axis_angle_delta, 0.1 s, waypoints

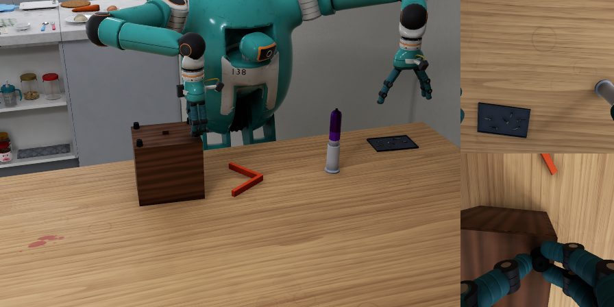R 462 -261 975, 0 1 -100, 100 9 0, 6, tips 0 -12 145, 12 11 147, -12 11 147. L 491 361 1012, 0 1 -100, 0 -100 -1, 126, tips 0 75 145, 12 -74 147, -12 -74 147. Base. Camera 1937 -558 1650, -86 23 -45, 26 96 -1

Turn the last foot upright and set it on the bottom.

right position: 0.0 0.0 -0.5; rotation: -0.19 -0.49 0.85 0.4; gripper: 0.0; thumb: 0.0 0.5 -0.1; index: 0.0 -0.4 -0.2; middle: 0.0 -0.4 -0.2
left position: 0.0 0.0 0.0; rotation: -0.36 -0.44 0.82 0.3
base: 0.0 0.0 0.0
